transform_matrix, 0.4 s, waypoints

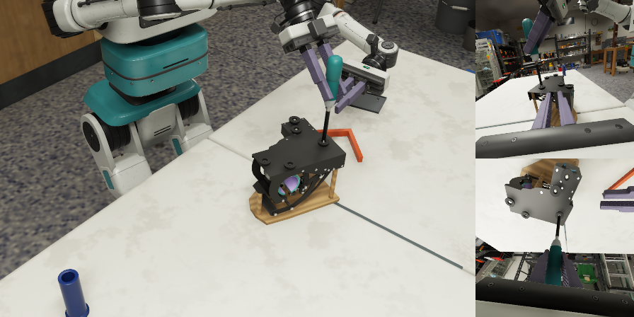R 585 118 302, 70 -6 -71, 9 100 0, 29. L 503 232 178, 17 -97 -16, -98 -17 0, 16. Base. Camera 1258 -737 971, -59 51 -63, 64 77 2
right matrix: -0.709 0.087 0.700 0.585 0.058 0.996 -0.064 0.118 -0.703 -0.005 -0.711 0.302; gripper: 0.029
left matrix: 0.027 -0.985 0.171 0.503 -0.160 -0.173 -0.972 0.232 0.987 -0.002 -0.162 0.178; gripper: 0.016
base: 0.000 0.000 0.000

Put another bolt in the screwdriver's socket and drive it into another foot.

right matrix: -0.708 0.087 0.701 0.585 0.059 0.996 -0.064 0.118 -0.704 -0.004 -0.710 0.299; gripper: 0.000
left matrix: 0.026 -0.985 0.171 0.503 -0.160 -0.173 -0.972 0.231 0.987 -0.002 -0.162 0.178
